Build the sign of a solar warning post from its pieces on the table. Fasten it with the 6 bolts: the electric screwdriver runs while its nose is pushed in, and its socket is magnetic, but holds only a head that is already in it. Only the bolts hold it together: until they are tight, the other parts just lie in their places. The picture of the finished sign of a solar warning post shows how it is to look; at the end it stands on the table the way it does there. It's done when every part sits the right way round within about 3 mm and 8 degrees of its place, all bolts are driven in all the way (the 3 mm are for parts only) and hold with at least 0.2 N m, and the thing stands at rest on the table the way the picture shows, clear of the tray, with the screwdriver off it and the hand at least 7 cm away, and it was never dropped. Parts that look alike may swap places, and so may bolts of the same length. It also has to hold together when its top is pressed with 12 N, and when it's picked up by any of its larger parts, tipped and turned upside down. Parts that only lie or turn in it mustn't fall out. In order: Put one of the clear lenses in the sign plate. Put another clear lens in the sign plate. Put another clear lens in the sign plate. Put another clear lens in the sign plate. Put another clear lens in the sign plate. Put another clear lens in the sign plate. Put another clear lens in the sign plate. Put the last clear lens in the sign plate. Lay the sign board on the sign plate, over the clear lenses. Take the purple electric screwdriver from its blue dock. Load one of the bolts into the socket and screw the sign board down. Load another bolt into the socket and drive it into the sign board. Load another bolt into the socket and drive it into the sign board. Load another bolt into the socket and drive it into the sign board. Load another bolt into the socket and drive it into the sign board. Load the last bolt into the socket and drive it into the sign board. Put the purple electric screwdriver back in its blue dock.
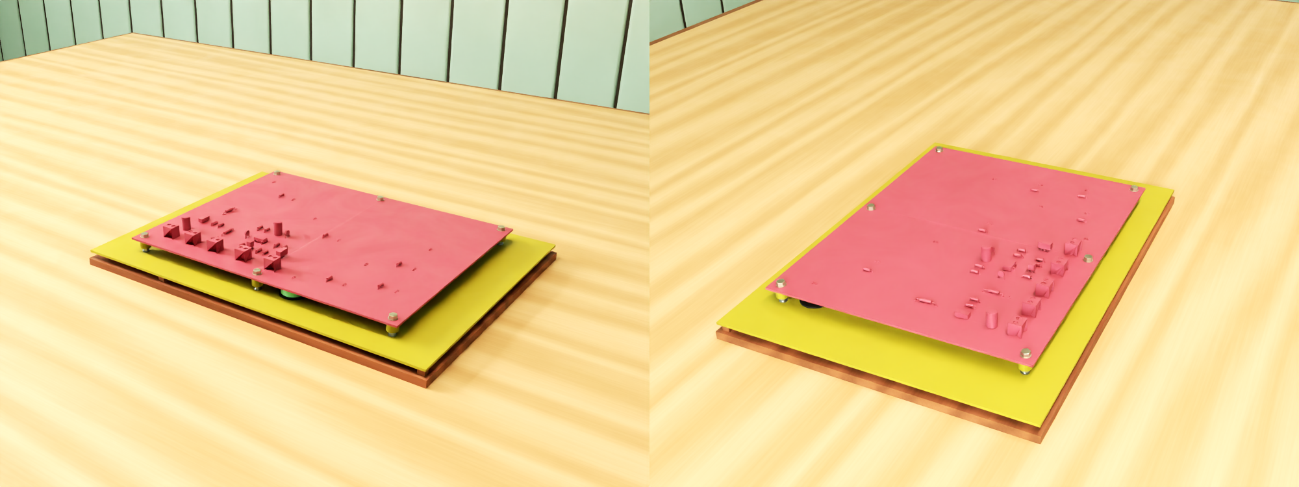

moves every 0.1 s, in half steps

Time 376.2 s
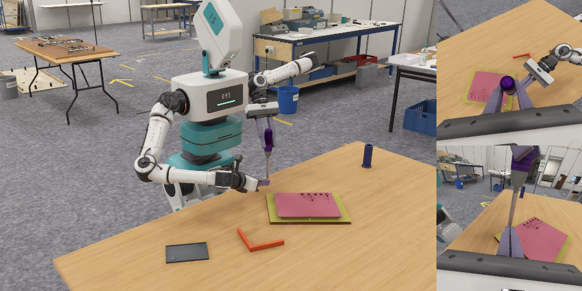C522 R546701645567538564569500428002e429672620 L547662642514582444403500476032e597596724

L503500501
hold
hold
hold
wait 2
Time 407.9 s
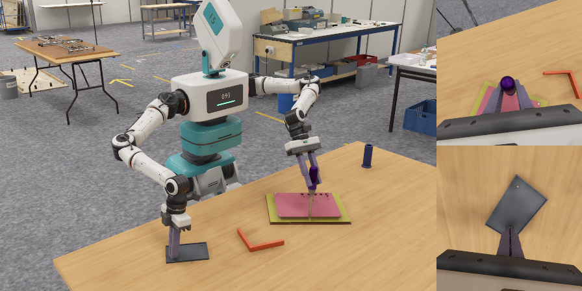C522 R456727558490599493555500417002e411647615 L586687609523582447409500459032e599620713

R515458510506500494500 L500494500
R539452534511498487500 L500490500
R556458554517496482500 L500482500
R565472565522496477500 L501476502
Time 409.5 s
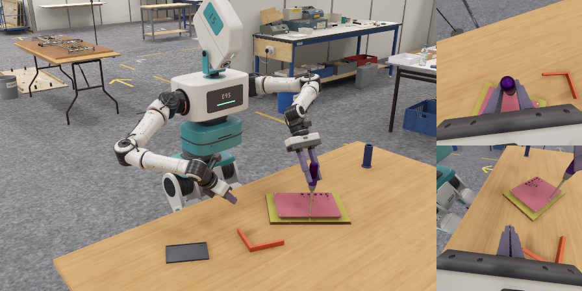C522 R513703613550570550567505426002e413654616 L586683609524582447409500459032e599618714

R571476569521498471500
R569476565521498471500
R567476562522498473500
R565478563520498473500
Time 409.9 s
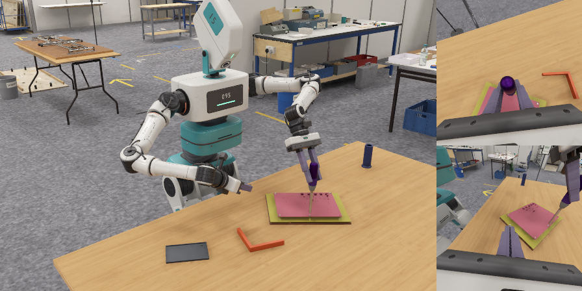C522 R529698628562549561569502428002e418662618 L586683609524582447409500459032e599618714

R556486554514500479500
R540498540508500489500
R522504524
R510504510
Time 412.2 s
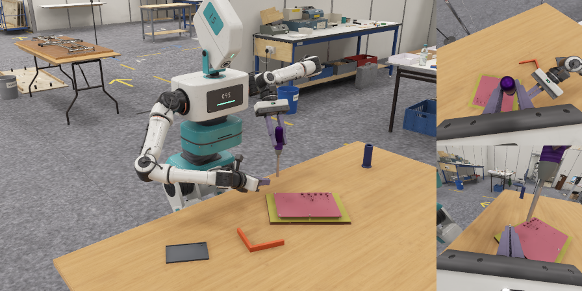C522 R547701645567538564569500428002e429671620 L554656636516581443404500473032e600600724

L444488544503508501500
L462492527500504500500
L482496512
hold
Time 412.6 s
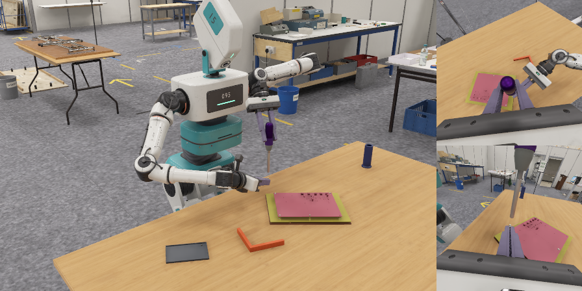C522 R547701645567538564569500428002e429671620 L547655642515581443403501475032e598597724

hold
hold
hold
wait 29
L501502502
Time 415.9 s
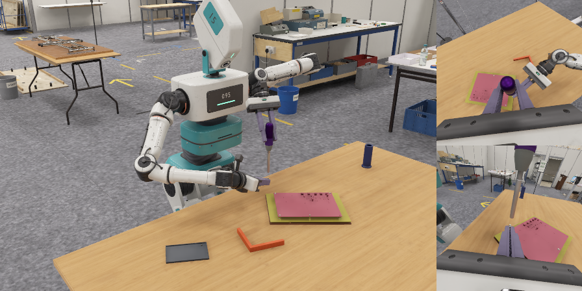C522 R547701645567538564569500428002e429671620 L547655641515581443403500475032e598597724

L501510502
L499518503
L499520503
L500518500500502500500
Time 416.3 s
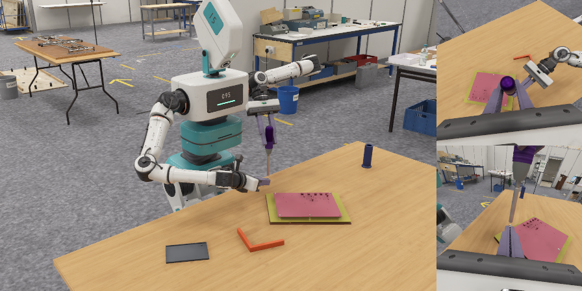C522 R547701645567538564569500428002e429671620 L547659642515581443403500476032e599599723

L500514500
R500498500 L501508502
L501504502
L500502500
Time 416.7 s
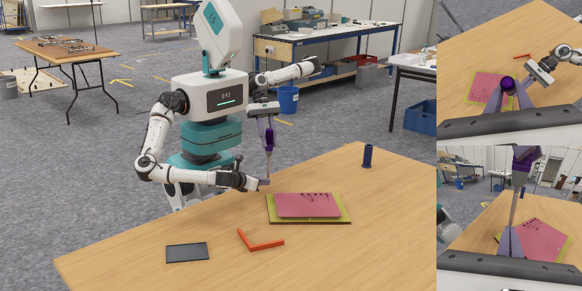C522 R547701645567538564569500428002e429671620 L548661642514581443403500476032e599600723

L501502497
L502500499
hold
L502500504
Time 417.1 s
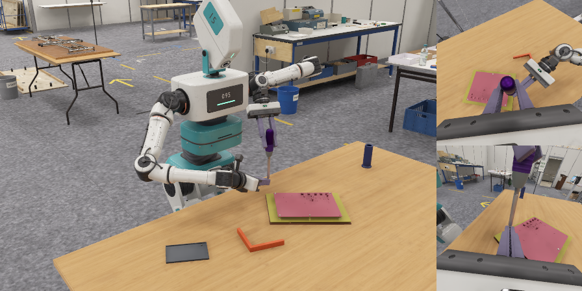C522 R547701645567538564569500428002e429671620 L548661642514581443403500476032e600601723

L500500504
L497500504
L496500500
hold
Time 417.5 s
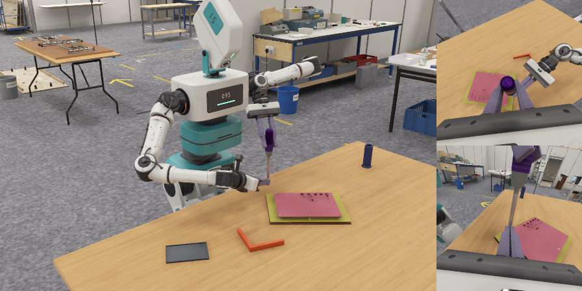C522 R547701645566538564569500428002e429671620 L548662642515581443403501476032e599601723

L499500498
L501500497
L502500499
hold
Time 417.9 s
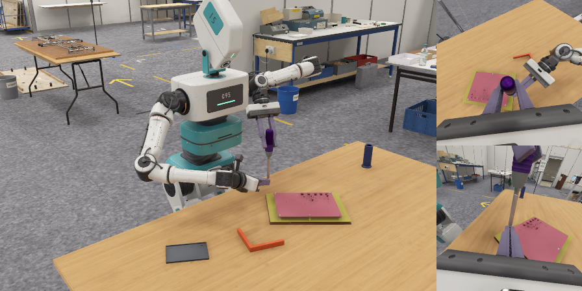C522 R547701645567538564569500428002e429671620 L548662642514581443403500476032e599601723

L501498502
hold
hold
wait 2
L503500501500478500500
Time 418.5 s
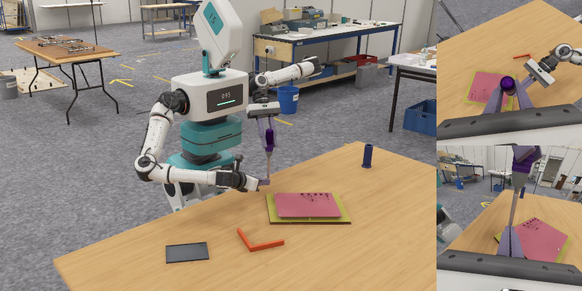C522 R547701645567538564569500428002e429671620 L548661642514581443403500476032e600601723

L505500502500442500500
L506500503500418500500e421462424
L507500505500410500500
L507498510498410501500
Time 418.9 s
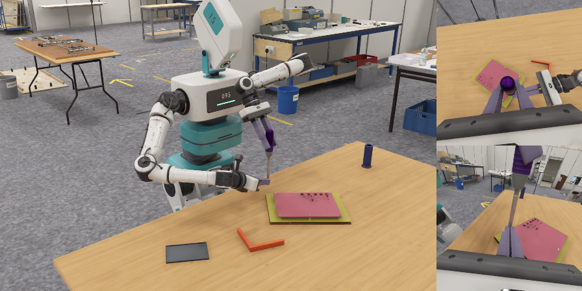C522 R547701645567538564569500428001e429671620 L549662643542581460431501428032e584594708

L507498512498412501500e416484445
L503498510498426501500e426480465
L499498507500452500500e448482483
L498498501498498501500e483472511
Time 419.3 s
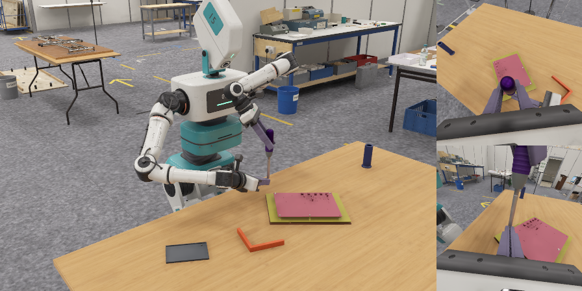C522 R547701645567538564569500428002e429671620 L550662645557581488479500402032e568591700

L499498494498554501500
L495498491501590502500
L493498490502600499500
L489498492502598499500
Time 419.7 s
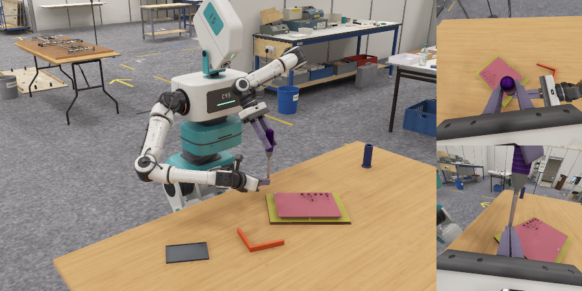C522 R547701645567538564569500428002e429671620 L550662643541581458429500430032e582588712

L487498493503598501500
L491496496500576500500
L495496498500534500500
hold
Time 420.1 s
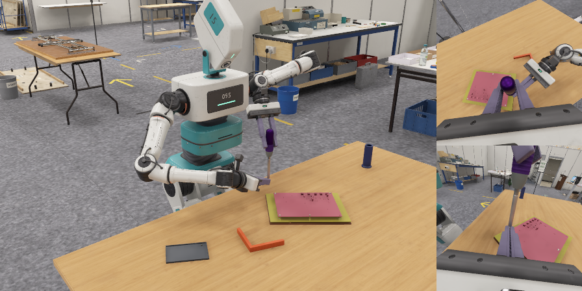C522 R547701645567538564569500428001e429671620 L548662642514581443403500476032e597595725

hold
R500502500
hold
hold
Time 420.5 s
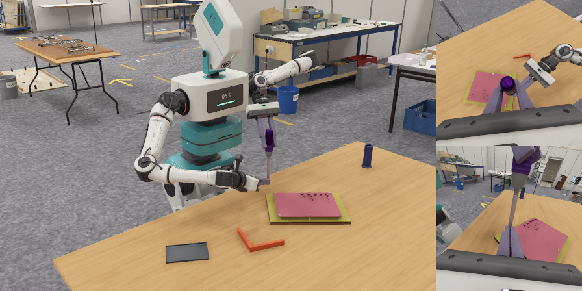C522 R547701645567538564569500428002e429671620 L548662642515581443403501476032e597595724

hold
L498500501
R500502500500500500514
R500502500500500500508 L498500501
hold
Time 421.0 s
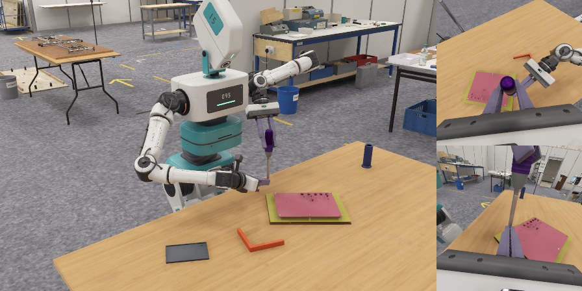C522 R547701645567537564569500428002e429671620 L547662642515581443403501476032e597595724

hold
hold
hold
hold
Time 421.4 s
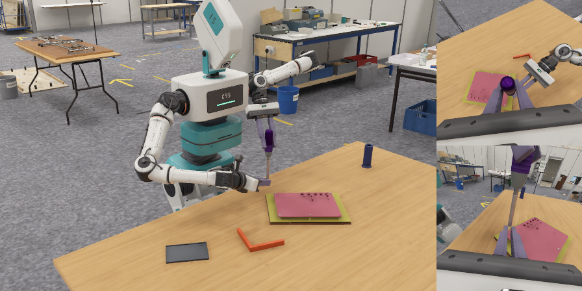C522 R547701645567538564569500428009e429671620 L547662642515581443403500476032e597595724

hold
hold
hold
hold
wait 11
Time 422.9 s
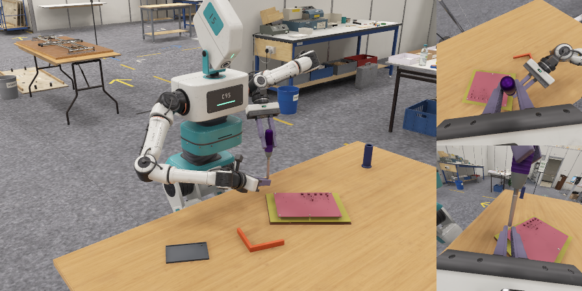C522 R547701645567538564569500428009e429671620 L547662642515581443403500476032e597595724

hold
hold
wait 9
L501496502
L501490502
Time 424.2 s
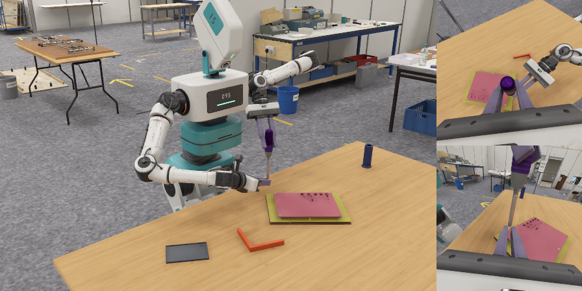C522 R547701645567538564569500428009e429671620 L547662642515581443403500476032e597595724

R495498496 L500484500
R482494483501500502500 L500478500
R464492467502504508500 L505480497
R451496451506510524500 L521492489500496500500
